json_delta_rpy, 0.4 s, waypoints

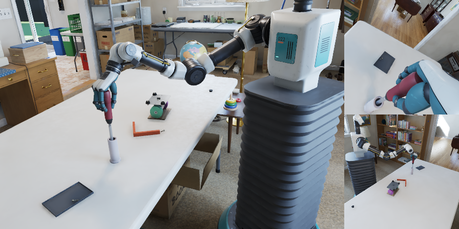R 668 -363 251, 5 6 -100, 97 25 6, 23, tips 16 28 124, 24 65 125, 7 67 125, -10 43 56, -22 42 51. Base. Camera 1046 602 682, -52 -74 -43, -80 59 -4

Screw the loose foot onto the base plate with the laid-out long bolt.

{"arm": {"position": {"x": -5.0, "y": -11.3, "z": 31.3}, "rotation": {"roll": -5.9, "pitch": -3.4, "yaw": 3.8}, "grip": 0.09, "thumb": {"thumb_x": 2.0, "thumb_y": 18.0, "thumb_z": -5.0}, "index": {"index_x": -1.2, "index_y": -8.3, "index_z": -2.0}, "middle": {"middle_x": -0.4, "middle_y": -9.7, "middle_z": -3.4}, "ring": {"ring_x": -0.2, "ring_y": -0.5, "ring_z": 0.4}, "little": {"little_x": 0.5, "little_y": 0.0, "little_z": -0.1}}, "base": {"forward": -0.2, "left": -0.1, "turn_left": 0.0}}
